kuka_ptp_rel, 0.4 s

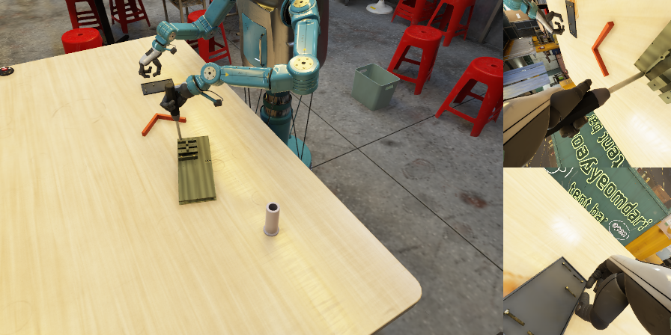R joints 29 31 -24 107 15 -78 36, 545 -256 34, 3 0 -100, 99 -10 3, 3, tips 18 33 106, 18 60 108, 6 43 74. L joints 77 58 -78 104 40 -31 -36, 646 255 178, 83 27 -48, -22 96 15, 0, tips 67 -96 78, 21 -32 74, 4 -29 64. Torso joints 256. Base. Camera 839 1181 833, -36 -61 -71, -87 50 1

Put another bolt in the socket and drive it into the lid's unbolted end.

R: GRIP(3.1)
